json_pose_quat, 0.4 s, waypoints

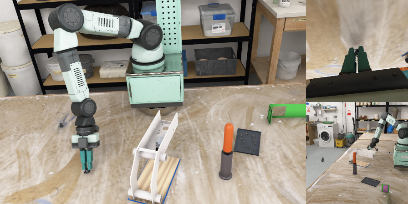R 447 -258 793, 50 0 -87, -1 100 0, 11. Camera 1247 88 1579, -84 -8 -54, -4 100 -8
{"arm": {"position": [0.447, -0.258, 0.793], "rotation": [0.257, -0.003, 0.966, 0.000], "gripper": 0.011}}

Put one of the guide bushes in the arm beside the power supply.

{"arm": {"position": [0.426, -0.267, 0.812], "rotation": [0.130, 0.178, 0.975, -0.017], "gripper": 0.000}}
